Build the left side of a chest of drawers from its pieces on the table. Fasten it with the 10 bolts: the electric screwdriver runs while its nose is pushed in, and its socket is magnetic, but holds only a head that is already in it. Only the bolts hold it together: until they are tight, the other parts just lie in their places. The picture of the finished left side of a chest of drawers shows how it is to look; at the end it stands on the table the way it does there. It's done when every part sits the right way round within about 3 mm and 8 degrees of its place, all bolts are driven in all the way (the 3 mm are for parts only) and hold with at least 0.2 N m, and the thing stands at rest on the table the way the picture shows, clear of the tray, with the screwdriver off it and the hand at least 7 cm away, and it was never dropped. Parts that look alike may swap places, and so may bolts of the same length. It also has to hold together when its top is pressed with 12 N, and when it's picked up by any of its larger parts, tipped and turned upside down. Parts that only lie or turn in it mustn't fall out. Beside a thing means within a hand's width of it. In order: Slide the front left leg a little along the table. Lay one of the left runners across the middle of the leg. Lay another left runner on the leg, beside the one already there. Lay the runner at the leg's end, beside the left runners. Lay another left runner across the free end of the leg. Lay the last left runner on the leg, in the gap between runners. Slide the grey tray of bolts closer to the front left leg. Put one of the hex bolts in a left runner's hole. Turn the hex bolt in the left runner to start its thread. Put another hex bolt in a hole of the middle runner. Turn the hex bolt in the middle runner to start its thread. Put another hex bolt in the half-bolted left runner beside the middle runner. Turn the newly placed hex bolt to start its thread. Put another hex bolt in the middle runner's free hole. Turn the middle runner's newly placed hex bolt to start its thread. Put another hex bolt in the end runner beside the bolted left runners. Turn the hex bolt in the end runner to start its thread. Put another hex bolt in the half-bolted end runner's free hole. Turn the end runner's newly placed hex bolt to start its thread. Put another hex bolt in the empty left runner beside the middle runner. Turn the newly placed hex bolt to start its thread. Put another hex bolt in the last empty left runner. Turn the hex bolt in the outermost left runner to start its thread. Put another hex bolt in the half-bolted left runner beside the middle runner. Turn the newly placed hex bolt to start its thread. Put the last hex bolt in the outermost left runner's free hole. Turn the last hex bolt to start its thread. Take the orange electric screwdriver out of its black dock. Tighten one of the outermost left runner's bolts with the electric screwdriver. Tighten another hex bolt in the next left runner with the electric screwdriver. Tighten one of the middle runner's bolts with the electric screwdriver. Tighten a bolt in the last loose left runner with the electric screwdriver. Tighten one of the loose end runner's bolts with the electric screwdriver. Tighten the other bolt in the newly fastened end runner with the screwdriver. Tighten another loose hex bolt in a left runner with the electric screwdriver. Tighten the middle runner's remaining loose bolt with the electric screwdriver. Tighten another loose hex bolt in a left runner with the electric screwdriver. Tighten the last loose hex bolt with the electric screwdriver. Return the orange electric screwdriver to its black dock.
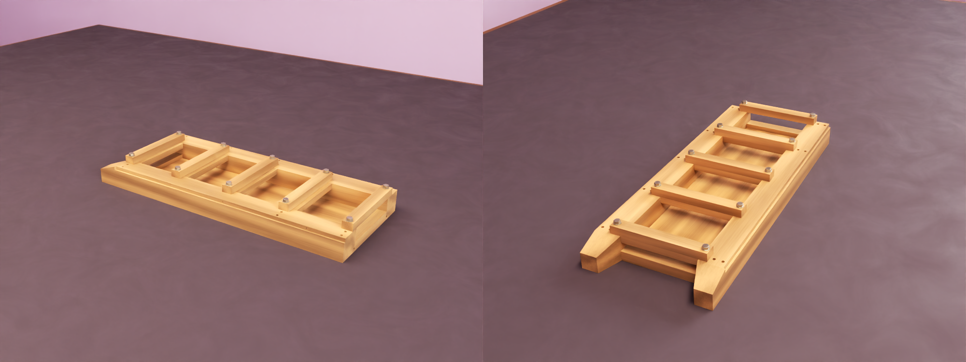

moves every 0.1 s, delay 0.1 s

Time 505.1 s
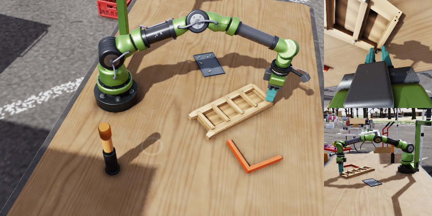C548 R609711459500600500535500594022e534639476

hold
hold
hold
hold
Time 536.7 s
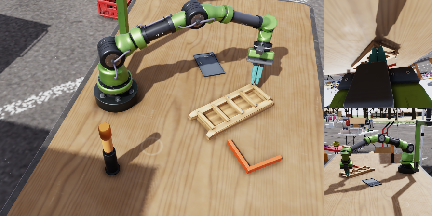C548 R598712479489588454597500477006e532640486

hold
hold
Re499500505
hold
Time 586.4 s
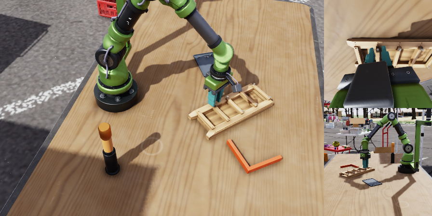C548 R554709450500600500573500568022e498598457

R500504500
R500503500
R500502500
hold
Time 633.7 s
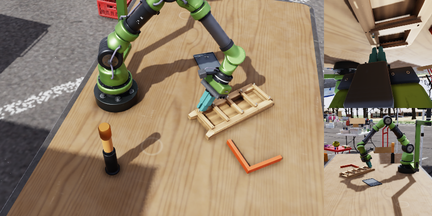C548 R542710443458588477552502415006e511606468

hold
hold
hold
hold
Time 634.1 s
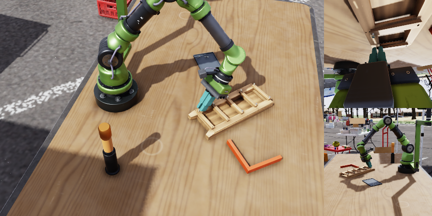C548 R542710443458588477552502415006e511606468

hold
hold
hold
hold
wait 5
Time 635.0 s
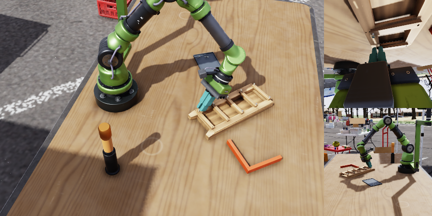C548 R542710443458588477552502415006e511606468

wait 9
R500502500
R500500501
R500499501
R499498500
hold
R499500500
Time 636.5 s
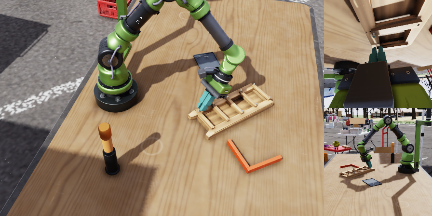C548 R542709443459588477552502415006e510605468

R500502500
R500503500
R500502500
R500501501
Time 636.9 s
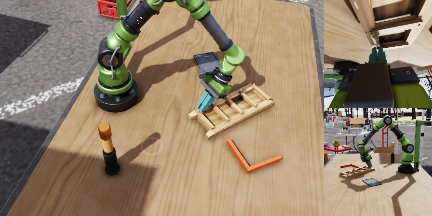C548 R541710443459588477552502415006e510605468

R500501501
hold
R500500500
hold
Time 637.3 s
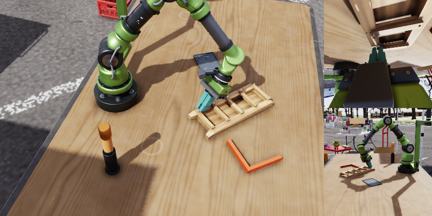C548 R542710443459588477552502415006e511606468

Re500500493
hold
hold
hold
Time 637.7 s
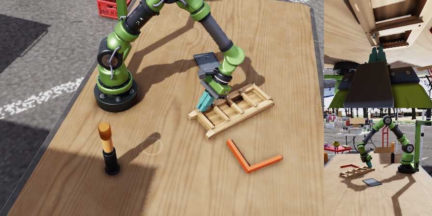C548 R542710443459588477552502415006e510605467

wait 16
R501501500
R501502501
R501503501
R500503500
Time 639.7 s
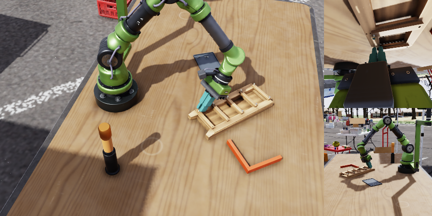C548 R542711443459588477552502415006e511606467

R500503500
R500503500
hold
hold
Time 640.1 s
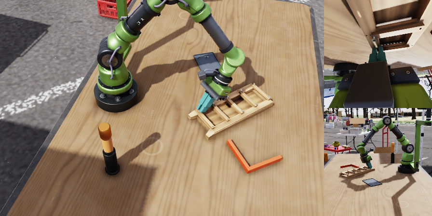C548 R542712443459588477552502415006e511606467

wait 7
R500500500
R500499500
R499499500
R499500499
hold
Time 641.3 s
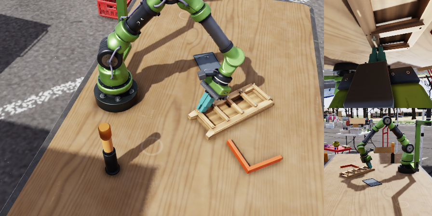C548 R542712443459588477552502415006e511606467

R499501500
R499502500
R500502500
hold
hold
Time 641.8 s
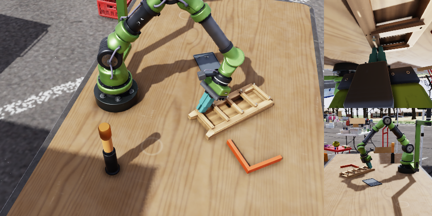C548 R542712443458588477552502415006e511606467

hold
hold
Re500500495
hold
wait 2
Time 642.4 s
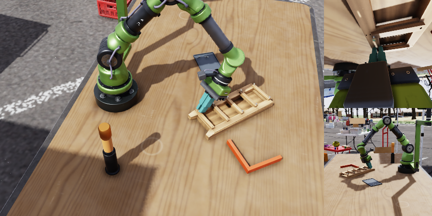C548 R542712443458588477552502415006e511606466

hold
R500500500
R500499500
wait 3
R500501500
R500502500
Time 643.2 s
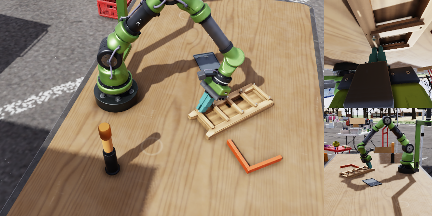C548 R542712443459588477552502415006e511606465

R500502500
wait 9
R500501500
R500499500
hold
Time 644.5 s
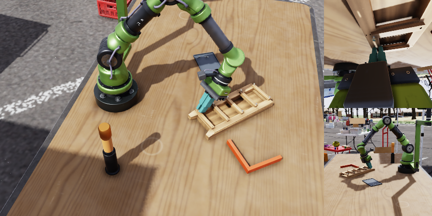C548 R542712443459588477552502415006e511606466

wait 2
R500501499
R500502499
R500502500
hold
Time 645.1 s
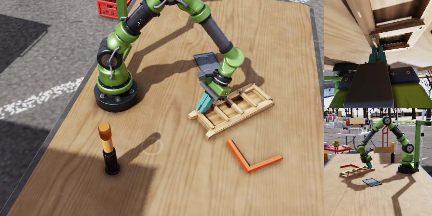C548 R541712443459588477552502415006e511606465

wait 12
R500501500500500500516
hold
hold
hold
hold
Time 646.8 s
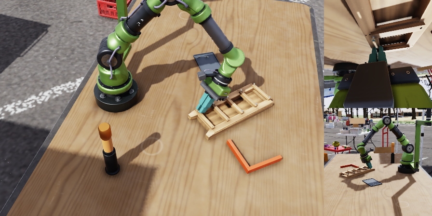C548 R541712443458588477552502415021e511606466

hold
hold
R500499500
R500497500
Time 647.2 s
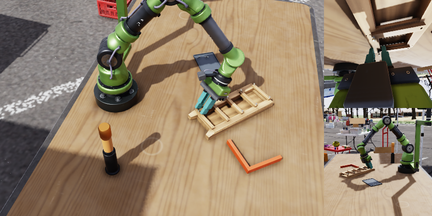C548 R541712443458588477552502415022e511606466

R499494500
R500490500501499500500
R500488500503494500500
R500490500507487499500
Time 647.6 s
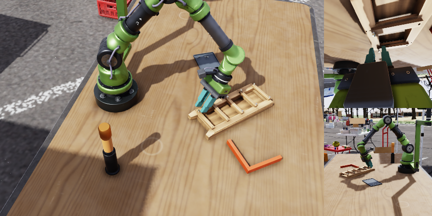C548 R541708443459589477555504417022e509604465

R499494499513477499500
R499497499518466499500
R499499499519459498500
R499500499519456496500
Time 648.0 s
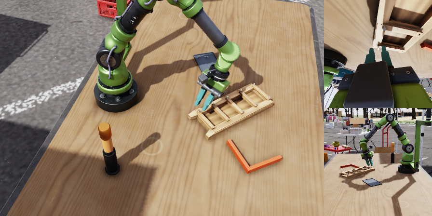C548 R541707442471594483587518454022e501599461

R498500499518455495500
R498500499515454494500
R498500499513454493500
R499499499511455493500
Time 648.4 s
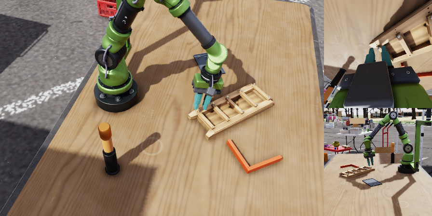C548 R540707442489599493596513524022e492595456

R499500499508461493500
R499501499506470494500
R499502499504481496500
hold
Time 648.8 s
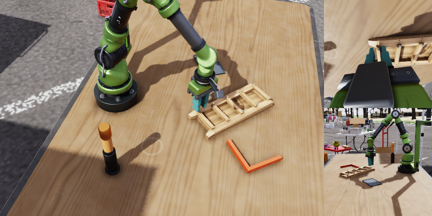C548 R540707442500600500576500565022e487594453

R500501500500498500500
hold
hold
hold
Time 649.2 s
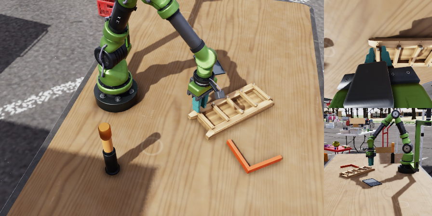C548 R540707442500600500575500566022e487594453

hold
hold
hold
hold
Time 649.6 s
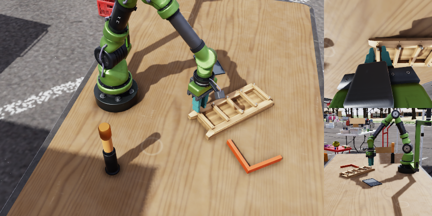C548 R540707442500600500575500566022e487594453

hold
hold
hold
hold
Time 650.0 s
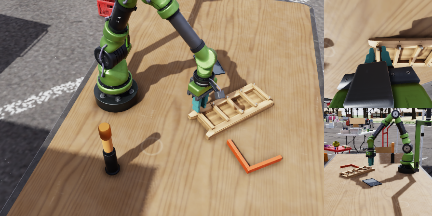C548 R540707442500600500575500566022e487594453

hold
hold
hold
hold
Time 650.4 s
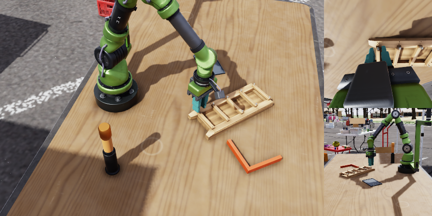C548 R540707442500600500575500566022e487594453

hold
hold
hold
hold
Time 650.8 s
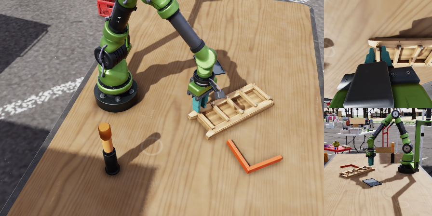C548 R540707442500600500575500566022e487594453

hold
hold
hold
hold
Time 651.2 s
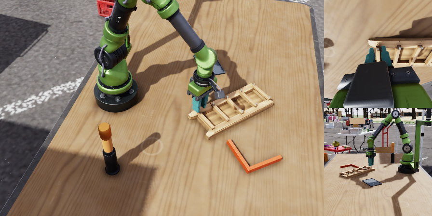C548 R540707442500600500575500566022e487594453

R500501500
R500504500
R499507500
R499507500
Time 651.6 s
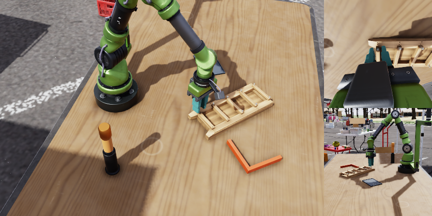C548 R539709442500600500575500566022e488594452

R500505499
R500503499
R500502500
hold
